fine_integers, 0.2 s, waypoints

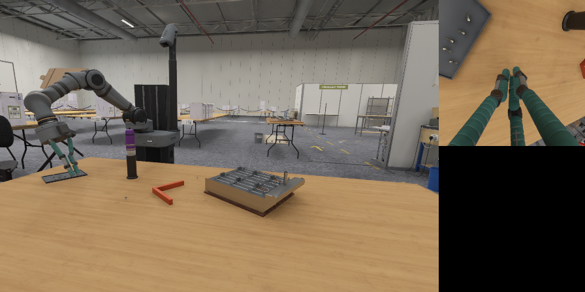R 626 32 811, -1 40 -91, -77 58 26, 10. Base. Camera 1300 749 1086, -96 -18 -19, -19 98 2
62595,3157,81131,-12527,26352,5626,977,0,0,0

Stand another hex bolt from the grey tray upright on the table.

63051,6726,81020,-10739,26478,7320,880,1,-1,0
